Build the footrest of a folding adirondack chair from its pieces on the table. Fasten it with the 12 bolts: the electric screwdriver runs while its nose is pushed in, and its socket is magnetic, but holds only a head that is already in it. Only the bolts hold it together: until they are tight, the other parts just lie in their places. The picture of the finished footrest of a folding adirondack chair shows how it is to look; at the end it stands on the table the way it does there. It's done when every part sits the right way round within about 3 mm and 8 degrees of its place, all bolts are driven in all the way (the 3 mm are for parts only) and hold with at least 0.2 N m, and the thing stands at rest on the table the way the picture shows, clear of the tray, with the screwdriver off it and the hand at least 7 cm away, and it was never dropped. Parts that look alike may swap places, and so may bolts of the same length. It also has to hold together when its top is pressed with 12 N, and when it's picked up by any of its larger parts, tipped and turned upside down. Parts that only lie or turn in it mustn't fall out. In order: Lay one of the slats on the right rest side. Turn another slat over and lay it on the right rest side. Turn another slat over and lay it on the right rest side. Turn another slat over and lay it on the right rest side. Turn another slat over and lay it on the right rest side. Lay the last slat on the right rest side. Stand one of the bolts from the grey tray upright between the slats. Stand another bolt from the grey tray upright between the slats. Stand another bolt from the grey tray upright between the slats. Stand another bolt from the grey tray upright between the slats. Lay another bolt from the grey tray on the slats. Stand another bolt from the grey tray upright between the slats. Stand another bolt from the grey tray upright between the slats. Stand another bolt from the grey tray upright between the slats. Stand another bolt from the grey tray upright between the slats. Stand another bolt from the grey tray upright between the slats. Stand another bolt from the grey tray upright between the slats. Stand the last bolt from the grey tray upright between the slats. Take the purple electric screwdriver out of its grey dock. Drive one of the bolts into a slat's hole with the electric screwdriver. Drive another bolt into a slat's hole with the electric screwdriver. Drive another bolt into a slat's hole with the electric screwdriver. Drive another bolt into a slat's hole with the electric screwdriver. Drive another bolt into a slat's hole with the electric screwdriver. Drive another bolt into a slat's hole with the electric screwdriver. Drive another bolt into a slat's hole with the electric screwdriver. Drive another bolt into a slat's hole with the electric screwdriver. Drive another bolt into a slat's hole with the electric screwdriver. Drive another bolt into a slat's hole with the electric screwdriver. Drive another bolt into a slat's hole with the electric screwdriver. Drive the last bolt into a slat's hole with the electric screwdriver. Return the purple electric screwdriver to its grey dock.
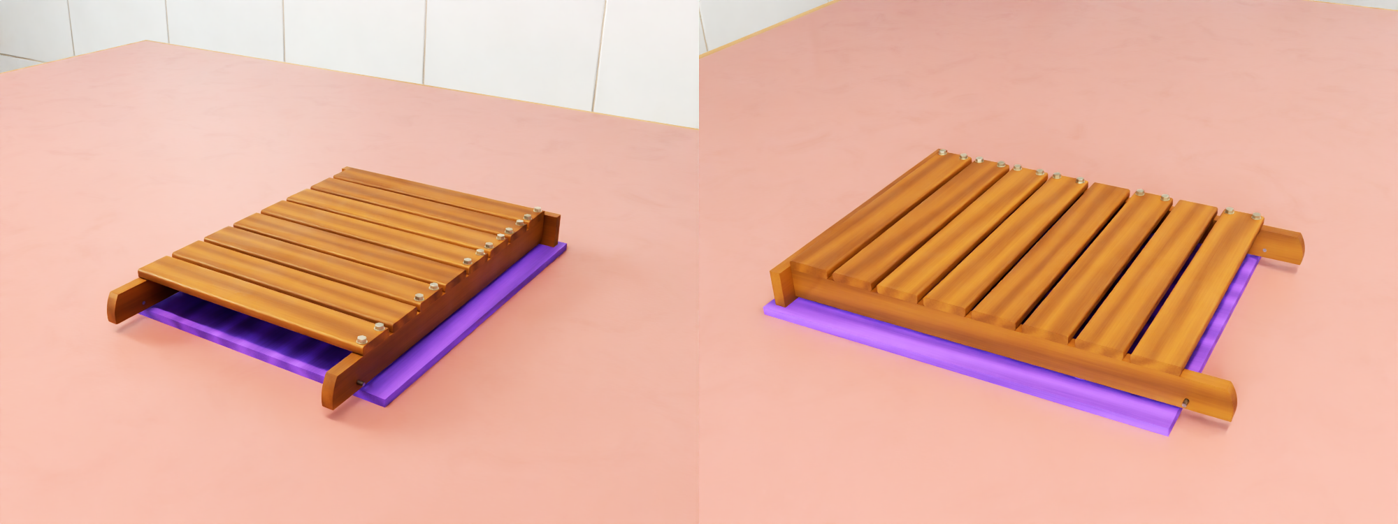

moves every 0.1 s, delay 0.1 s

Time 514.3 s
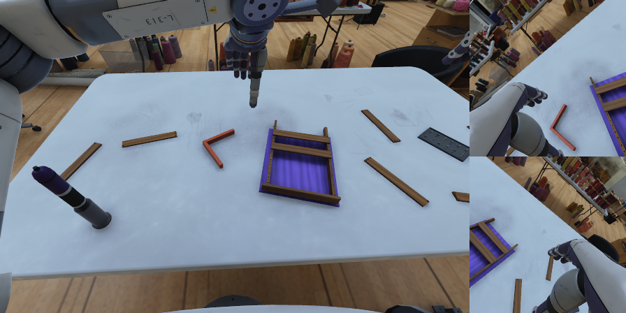C549 R605543332500600500495500600096t515488623i521606624m504606625r487607622l472604602e635525237 L508560350500600499505499400096t515512623i521394624m504394625r487393622l472396602e427522309 E497549

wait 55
R500497500 L500497500
R500492500 L500492500e500492500
R500484500 L500484500e500484500
R500478500e501478500 L500478500e500477500
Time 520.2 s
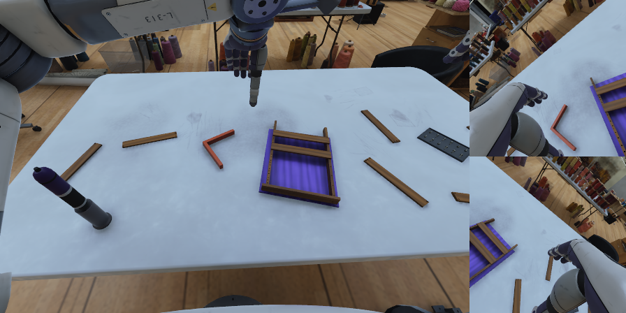C550 R605543332500600500495500600096t515488623i521606624m504606625r487607622l472604602e635525236 L508560350500600499505499400096t515512623i521394624m504394625r487393622l472396602e427522309 E497549

R500473500e501473500 L500473499e500472500
R500468500e501468500 L500469500e500468500
R500465500e501464500 L500465500e500464501
R500463500e502462500 L500463500e500462502
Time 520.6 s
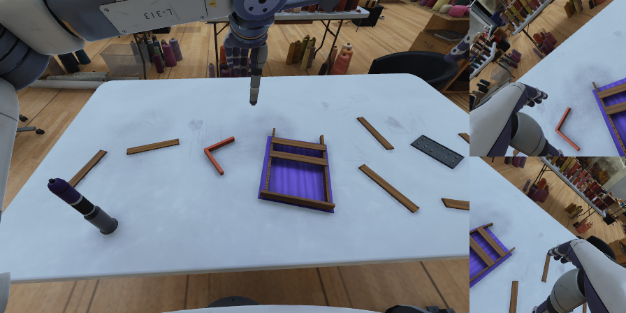C549 R605540332500600500495500600096t515488623i521606624m504606625r487607622l472604602e634523236 L508558350500600499505499400096t515512623i521394624m504394625r487393622l472396602e427520308 E497549

R500462500e503461500 L500462500e499460503
R500463500e505461501 L500463500e499460505
R500465500e507462501 L500465500e498461507
R500469500e509465501 L500469500e498465509
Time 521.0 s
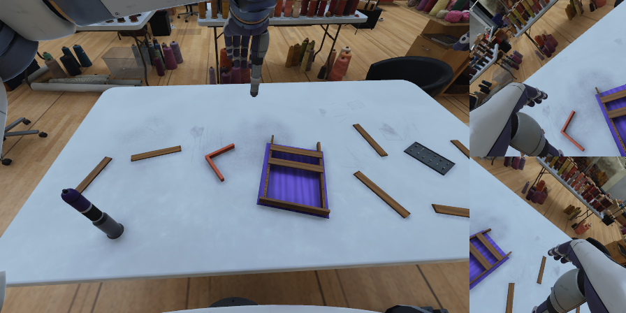C549 R605536332500600500495500600096t515488623i521606624m504606625r487607622l472604602e633519237 L508553350500600499505499400096t515512623i521394624m504394625r487393622l472396602e428516307 E497549

R500474500e510469501 L500474500e497469510
R500479500e510474501 L500479500e497473511
R500486500e511480500 L500486500e497480511
R500493500e510488500 L500493500e497488510
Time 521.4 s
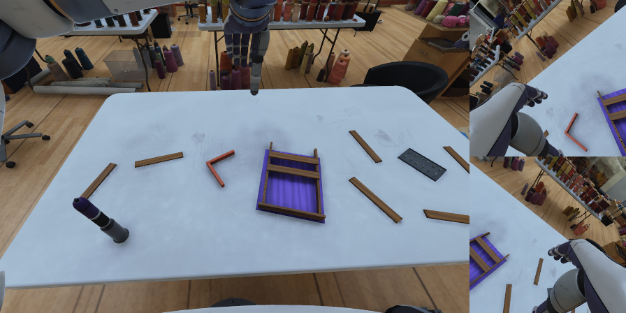C549 R605536332500600500495500600096t515488623i521606624m504606625r487607622l472604602e633520237 L508553350500600499505499400096t515512623i521394624m504394625r487393622l472396602e428518307 E497549

Le498494509
hold
hold
hold
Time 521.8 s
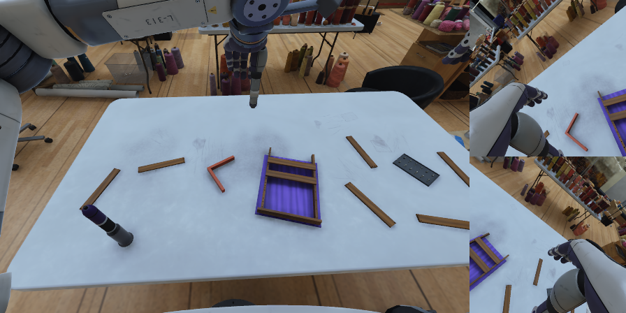C549 R605543332500600500495500600096t515488623i521606624m504606625r487607622l472604602e635525237 L508560350500600499505499400096t515512623i521394624m504394625r487393622l472396602e427522309 E497549

hold
hold
hold
hold
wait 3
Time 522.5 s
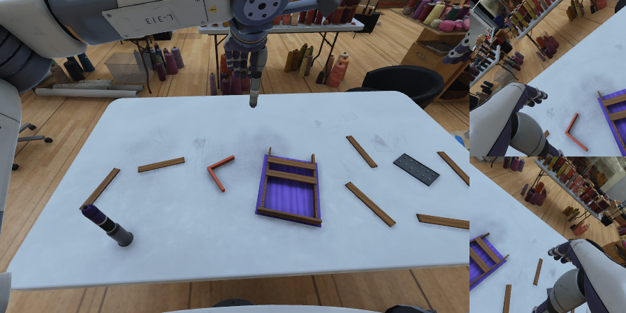C549 R605543332500600500495500600096t515488623i521606624m504606625r487607622l472604602e635525237 L508560350500600499505499400096t515512623i521394624m504394625r487393622l472396602e427522309 E497549

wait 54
Ri499500500m500495500r500499500
Ri497500500m500471496r500482501l500495503
Ri495500500m501447477r501452490l503467506
Rm502448460r502438461l507440489
Ri497500500m502470456r502457449l507443460
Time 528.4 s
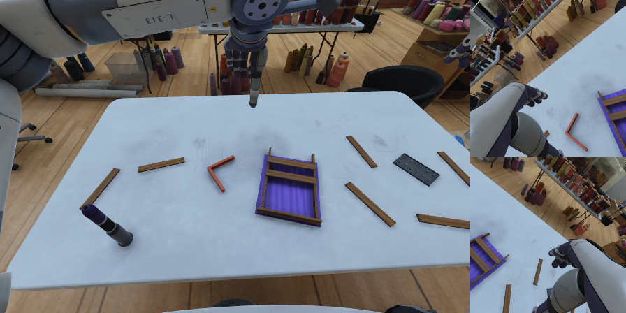C549 R605543332500600500495500600087t515488623i518605624m504574619r488584622l473593607e635525237 L508560350500600499505499400096t515512623i521394624m504394625r487393622l472396602e427522309 E497549

Rm501490472r501483462l502471455
Rm500499489r501498481l500496471
Rm500499497l500502489
Rr500500496
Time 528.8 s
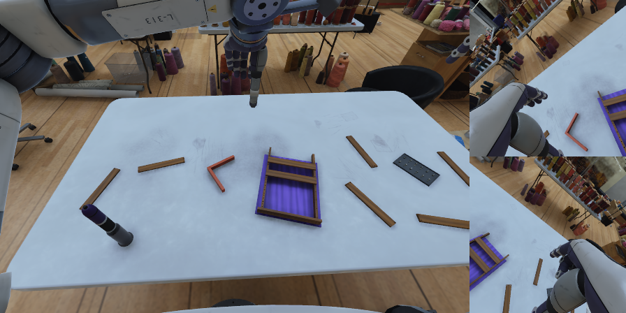C549 R605543332500600500495500600072t515488623i515605624m506544575r490540569l478539563e635525237 L508560350500600499505499400096t515512623i521394624m504394625r487393622l472396602e427522309 E497549

Rl501500498
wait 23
R499501500500500501500
R494503502500500504500
R488505505501501509500
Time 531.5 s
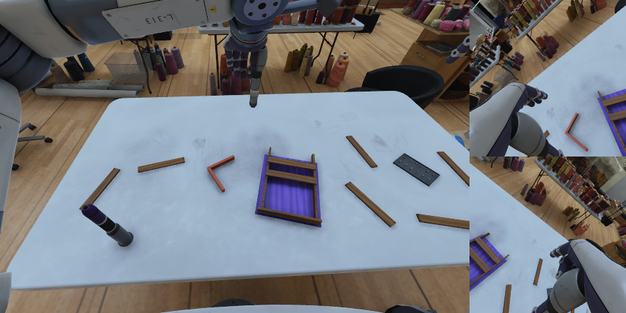C549 R604543332499600500495500600072t515488623i515605624m506543575r490540567l479539560e635525237 L508560350500600499505499400096t515512623i521394624m504394625r487393622l472396602e427522309 E497549

R480508508501501514500e503508504
R472510511502502520500
R465511512501503526500e505515507
R459510513500504533500e505519508
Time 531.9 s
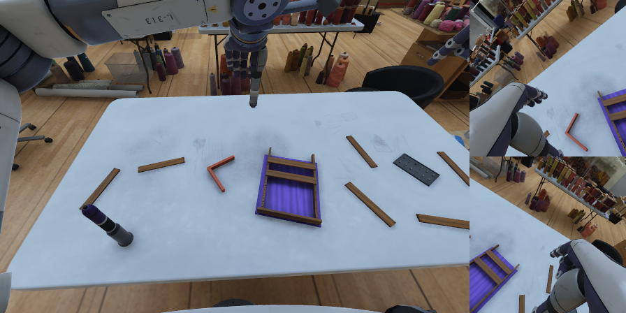C549 R597546335482598502496498600072t515488623i515605624m506543575r490540567l479539560e636528238 L508560350500600499505499400096t515512623i521394624m504394625r487393622l472396602e427522309 E497549

R454506513498505539500
R452502513496507545500e506527510
R453496513492509550500
R457490513488511555500e505533510
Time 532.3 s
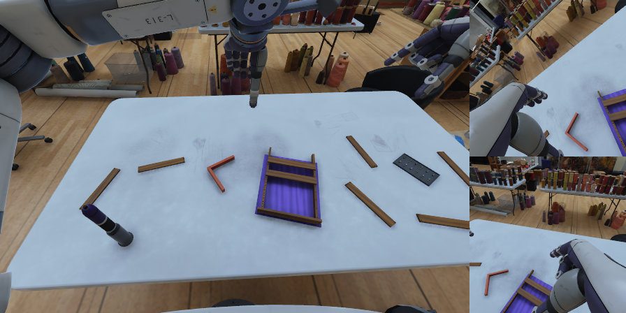C549 R577548340437578502504501600072t515488623i515605624m506543575r490540567l479539560e638536242 L508560350500600499505499400096t515512623i521394624m504394625r487393622l472396602e427522309 E497549

R464486514484512560500e503538509
R474483516479513564500
R488484520474514567500e501544507
R502488524470515569500
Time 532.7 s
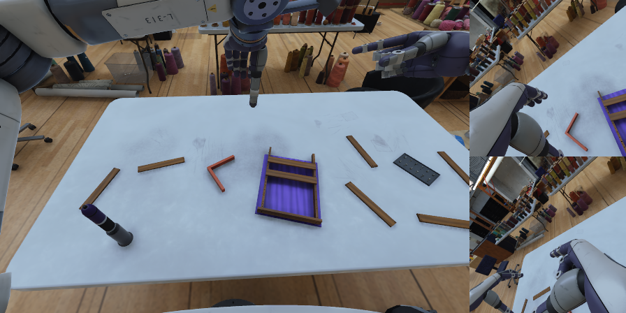C549 R561539346401511506509528596072t515488623i515605624m506543575r490540567l479539560e640548245 L508559350500600499505499400096t515512623i521394624m504394625r487393622l472396602e427522309 E497549

R515499527466515572500
R526516529462515573500
R534533528460515573500
R536552525458515572500
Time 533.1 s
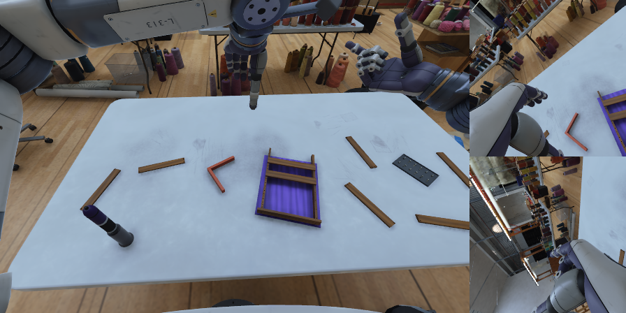C549 R567537357435435539479565573072t515488623i515605624m506543575r490540567l479539560e638568247 L508561350500600499505499400096t515512623i521394624m504394625r487393622l472396602e427523309 E497549

R534571518457516571500
R527586509457517569500
R521594499457518568500e485542492
R518592489459520568500
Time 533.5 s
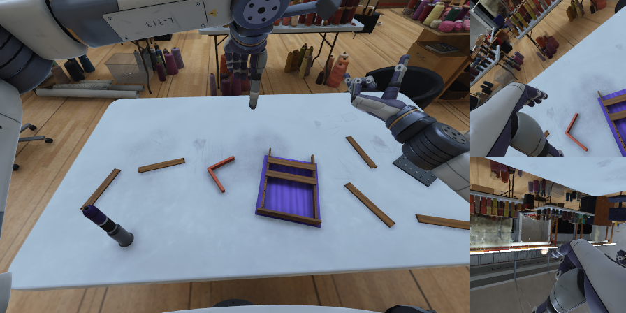C549 R584563366515447584429553546072t515488623i515605624m506543575r490540567l479539560e634586245 L508561350500600499505499400096t515512623i521394624m504394625r487393622l472396602e427523309 E497549

R513588478461523566500e482537486
R504584468463524562500
R493578461464524556500e480531483
R485571456465523551500
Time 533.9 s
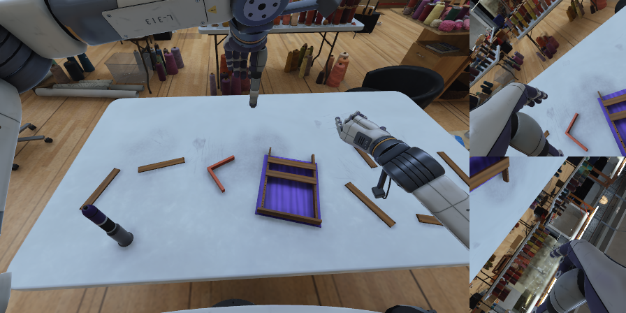C549 R590606357552539576418500557072t515488623i515605624m506543575r490540567l479539560e624604238 L508560350500600499505499400096t515512623i521394624m504394625r487393622l472396602e427522309 E497549

R479559455468521544500
R476549454470520539500
R475539456472518533500
R476530460475515527500
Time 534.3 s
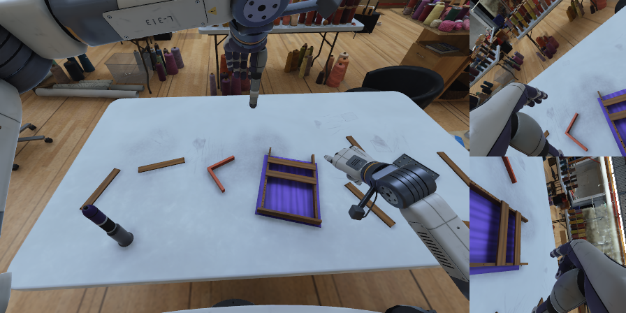C549 R580630337529589535442487581072t515488623i515605624m506543575r490540567l479539560e616613231 L508560350500600499505499400096t515512623i521394624m504394625r487393622l472396602e427522309 E497549

R479522465479512522500
R483516472483510517500
R487510479487507512500
R492506487491505507500
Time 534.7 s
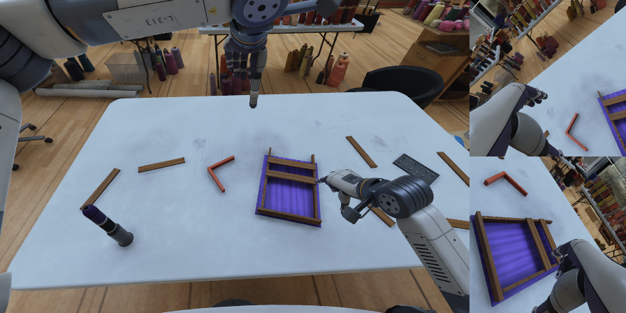C549 R571639323504600506458496591072t515488623i515605624m506543575r490540567l479539560e612616227 L508560350500600499505499400096t515512623i521394624m504394625r487393622l472396602e427522309 E497549

R496503494
R499501498498501501500
hold
hold
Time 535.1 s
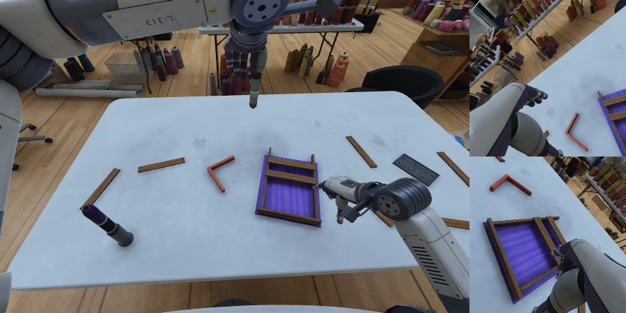C549 R570640320500600500462500592072t515488623i515605624m506543575r490540567l479539560e612617227 L508560350500600499505499400096t515512623i521394624m504394625r487393622l472396602e427522309 E497549

hold
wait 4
L495500501501500500500
L486501502502500500500
L472501504503500500500
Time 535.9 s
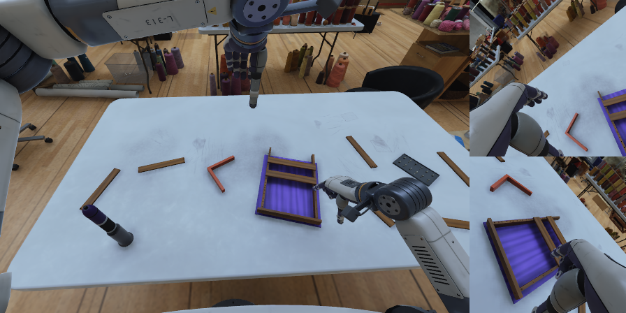C549 R570640320500600500461500592072t515488623i515605624m506543575r490540567l479539560e612617227 L507560350500600500505500400096t515512623i521394624m504394625r487393622l472396602e425523309 E497549

L460502506505500500500
L450503508506500500500
L446503508507500500500
L444503507507500501500
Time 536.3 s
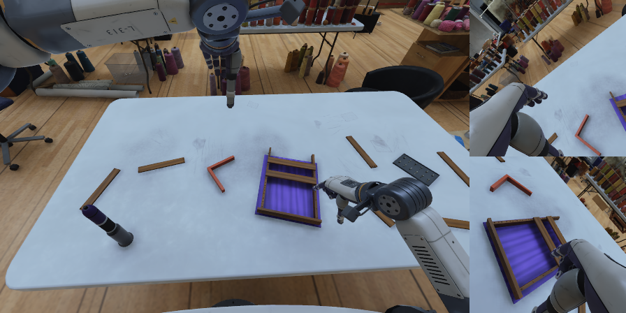C549 R570640320500600500461500592072t515488623i515605624m506543575r490540567l479539560e612617227 L491561353500600507505507400096t515512623i521394624m504394625r487393622l472396602e408525304 E497549

L444503506507500501500
L445504505507500501500
L446505504507500500500
L445506502507500500500
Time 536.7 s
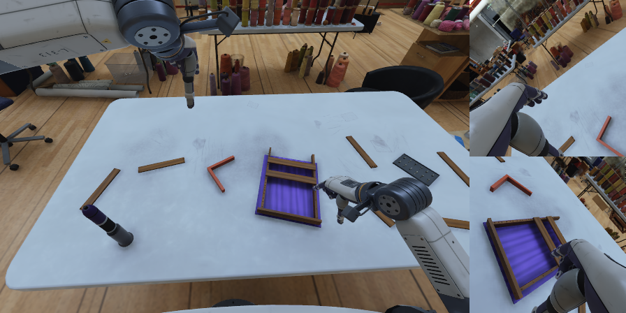C549 R570640320500600500461500592072t515488623i515605624m506543575r490540567l479539560e612617227 L471562356499599516504516401096t515512623i521394624m504394625r487393622l472396602e394529297 E497549

L445507499507500500500
L447509494507500501500
L448511490506500501500
L450512487506500500500
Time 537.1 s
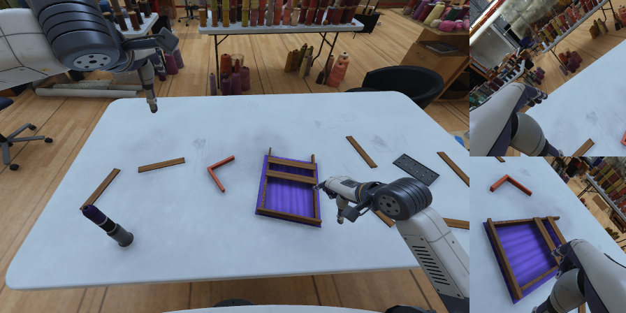C549 R570640320500600500461500592072t515488623i515605624m506543575r490540567l479539560e612617227 L450565356499597525504525403096t515512623i521394624m504394625r487393622l472396602e377537282 E497549

L451513485506499500500
L453515481506499500500
L455517478506500500500
L456519474506500501500
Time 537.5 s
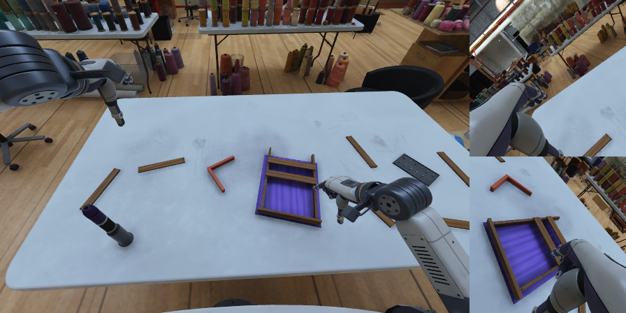C549 R570640320500600500461500592072t515488623i515605624m506543575r490540567l479539560e612617227 L431570350499594534505534406096t515512623i521394624m504394625r487393622l472396602e364545263 E497549

L457520472506500501500
L458521470506500500500
L457522469505500500500
L457522468505500500500e504514426
